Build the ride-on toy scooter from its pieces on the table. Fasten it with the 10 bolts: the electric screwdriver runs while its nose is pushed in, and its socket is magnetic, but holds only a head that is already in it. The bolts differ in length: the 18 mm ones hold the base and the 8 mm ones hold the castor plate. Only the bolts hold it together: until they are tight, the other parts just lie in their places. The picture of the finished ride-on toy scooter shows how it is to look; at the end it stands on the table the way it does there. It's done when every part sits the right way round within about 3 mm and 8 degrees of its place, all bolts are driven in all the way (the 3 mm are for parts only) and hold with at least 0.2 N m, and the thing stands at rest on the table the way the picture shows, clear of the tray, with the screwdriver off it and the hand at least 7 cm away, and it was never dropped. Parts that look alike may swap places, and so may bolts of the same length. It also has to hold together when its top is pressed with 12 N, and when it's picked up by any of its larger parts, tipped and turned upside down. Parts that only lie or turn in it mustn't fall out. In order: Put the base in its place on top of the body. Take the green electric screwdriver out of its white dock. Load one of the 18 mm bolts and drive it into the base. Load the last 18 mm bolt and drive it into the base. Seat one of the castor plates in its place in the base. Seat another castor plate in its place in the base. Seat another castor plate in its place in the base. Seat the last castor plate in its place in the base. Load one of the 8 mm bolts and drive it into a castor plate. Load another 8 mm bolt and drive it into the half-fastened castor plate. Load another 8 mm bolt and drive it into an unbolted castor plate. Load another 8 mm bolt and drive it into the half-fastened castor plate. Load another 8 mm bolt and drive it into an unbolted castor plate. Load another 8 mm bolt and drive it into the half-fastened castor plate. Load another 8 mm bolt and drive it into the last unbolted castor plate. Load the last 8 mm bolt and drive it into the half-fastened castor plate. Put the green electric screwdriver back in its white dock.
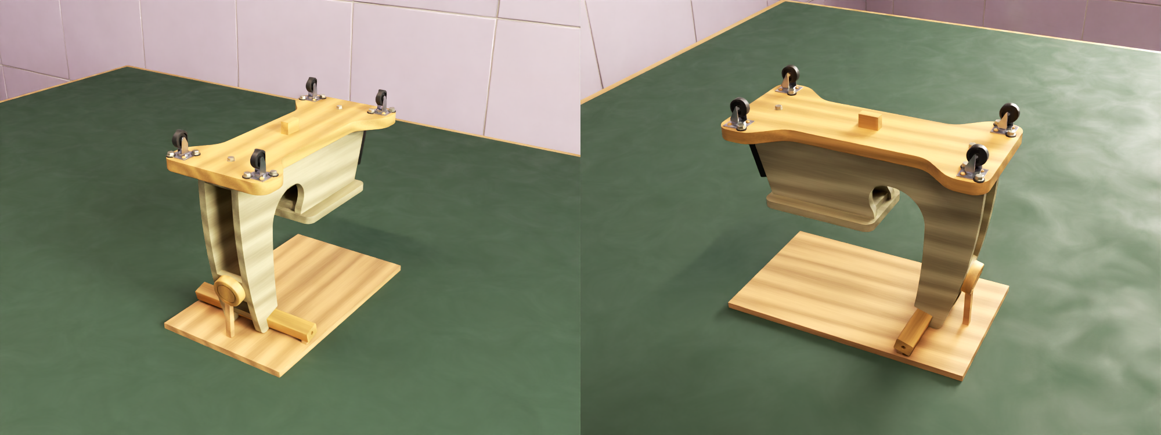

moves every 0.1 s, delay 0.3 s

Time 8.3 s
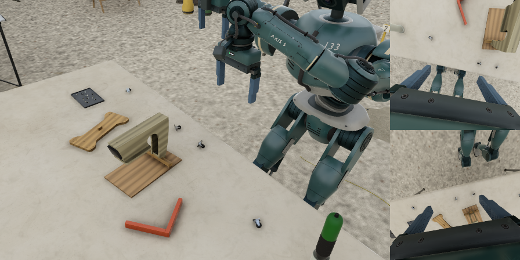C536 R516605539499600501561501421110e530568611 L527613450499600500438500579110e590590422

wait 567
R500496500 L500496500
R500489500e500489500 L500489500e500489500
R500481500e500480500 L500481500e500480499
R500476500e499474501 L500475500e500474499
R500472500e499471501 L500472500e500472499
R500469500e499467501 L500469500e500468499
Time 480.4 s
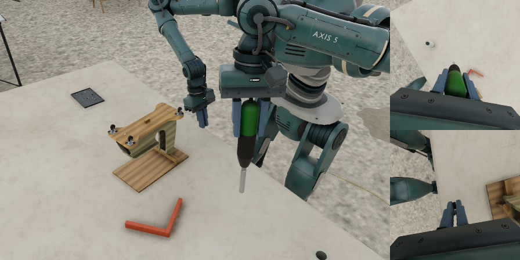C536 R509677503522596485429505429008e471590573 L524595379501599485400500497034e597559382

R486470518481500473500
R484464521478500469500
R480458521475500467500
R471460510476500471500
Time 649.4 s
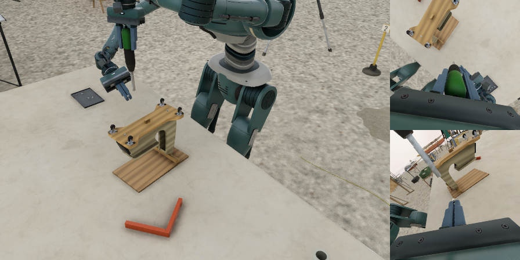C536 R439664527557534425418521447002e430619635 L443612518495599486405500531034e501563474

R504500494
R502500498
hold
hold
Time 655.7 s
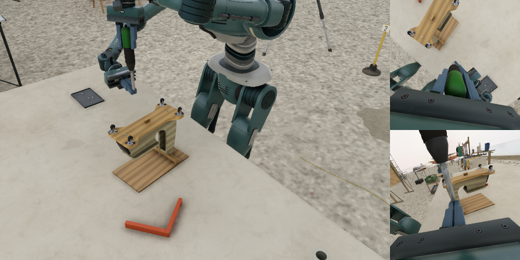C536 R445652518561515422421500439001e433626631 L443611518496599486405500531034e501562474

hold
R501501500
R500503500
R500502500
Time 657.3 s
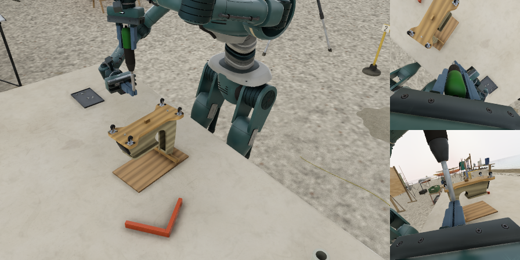C536 R445653518561500421421500439001e437632629 L443611518496599485405500531034e501562474

R501514499
R500515500
R501515501
R501513500e501502496
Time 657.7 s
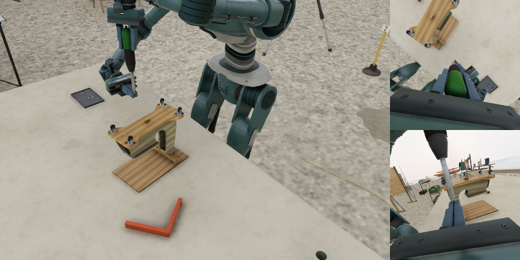C536 R446656518561500421421500439001e438633628 L443612519496599486405500531034e501563474

R501509500
R500504500
hold
hold
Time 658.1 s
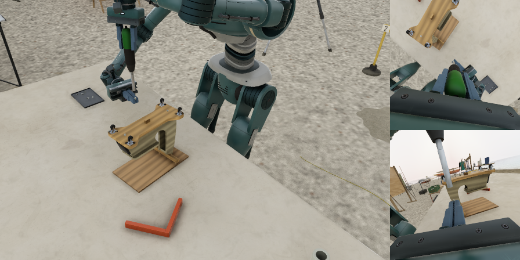C536 R446662518561500421421500439001e440635626 L443612519495599486405500531034e501563474

hold
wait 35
R500500500498500498500
R500499500495500496500
R500499500492500493500
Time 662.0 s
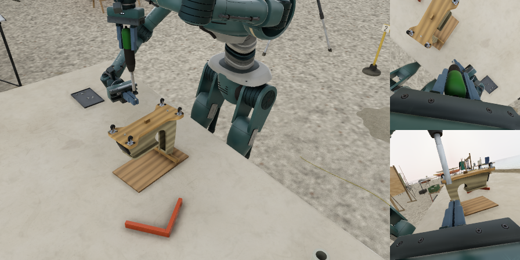C536 R446663518561500421421500439002e440635626 L443612518495599486405500531034e501563474

R501499500490500492500
R501498500489500491500
R501497500489500491500
R501498500490500491500
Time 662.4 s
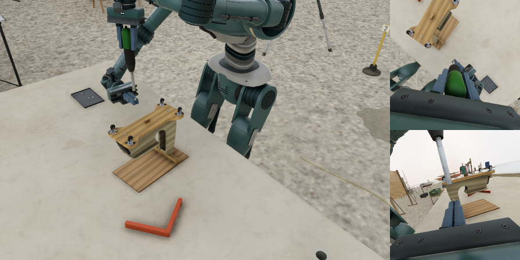C536 R446663518561489422421501439002e443639622 L443612518495599486405500531034e501563474

R501499500492500493500
R501500500495500495500
hold
hold
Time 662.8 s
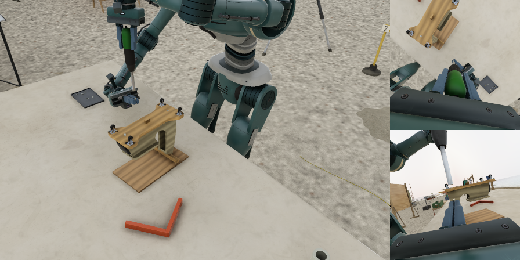C536 R446662518559471424421501438002e447643617 L443612518495599486405500531034e501563474

hold
hold
hold
hold
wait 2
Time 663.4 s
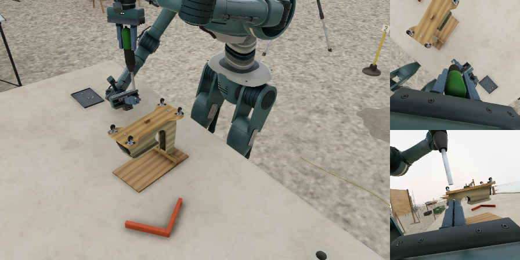C536 R446662518557465426421501438002e448644615 L443612518495599486405500531034e501563474

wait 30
R500500501500500501500
R500500501503500503500
R499500501506500505500
R499500501508500507500
R498500501508500508500
R499500501507500507500
R500500501505500505500
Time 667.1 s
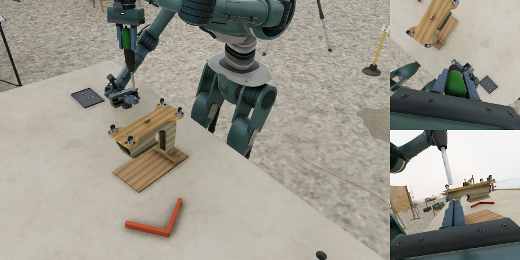C536 R446662518559475424421501439002e446642619 L443612518495599486405500531034e501563474

hold
hold
hold
hold
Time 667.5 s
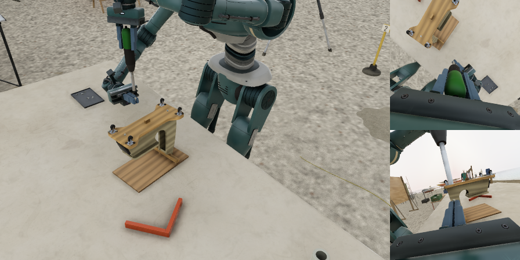C536 R446662519561485422421500439002e444640622 L443612518495599486405500531034e501563474

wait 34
R500499500
R500496500
R500492499
R500488498
R500487499
R500490499
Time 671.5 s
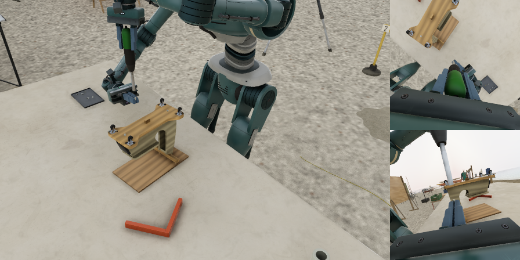C536 R446661519561485422421500439002e443639623 L443612518495599486405500531034e501563474

R500493499
hold
R500498500
hold
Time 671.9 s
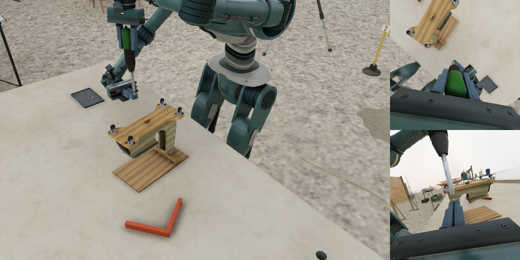C536 R446657518561485422421500439002e442638624 L443612518495599486405500531034e501563474

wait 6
R500499500
R500498500
R500497499
R500496499
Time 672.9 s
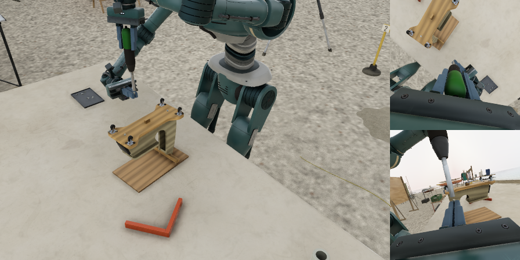C536 R446655518561485422421500439002e442638625 L443612518495599486405500531034e501563474

R500496500
R500496501
R500497501
R500496501
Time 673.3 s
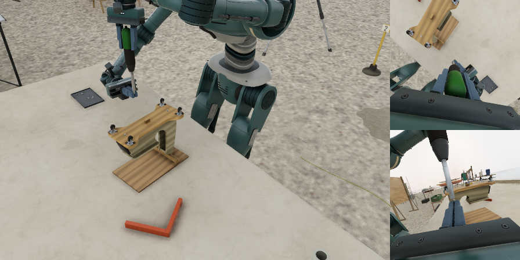C536 R446654518561485422421500438002e442638625 L443612518495599486405500531034e501563474

R500496501502500501500
R500495500505500504500
R499496500506500506500
R499497500506500506500e489485506
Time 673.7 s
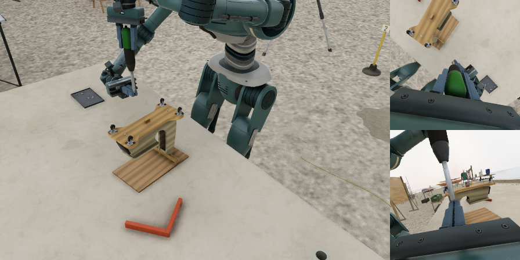C536 R446653518561486422421500439002e441637626 L443611519495599486405500531034e501563474

R500498500505500504500
hold
R500500500
R500502499
